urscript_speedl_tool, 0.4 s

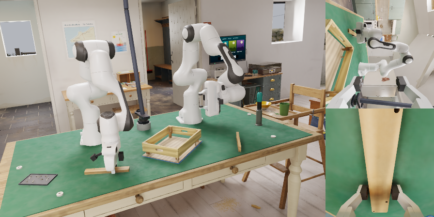R -282 634 1221, 0 100 0, -2 0 100, 40. L 189 371 1451, -91 0 -40, 0 -100 0, 60. Camera 650, -2 27 96, 100 6 0

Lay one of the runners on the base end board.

speedl(in_tool([0.001, 0.002, -0.005, 0.00, 0.00, 0.00]), a=5) # right
rq_move(255) # right
speedl(in_tool([0.000, 0.000, 0.000, 0.00, 0.00, 0.00]), a=5) # left
rq_move(64) # left
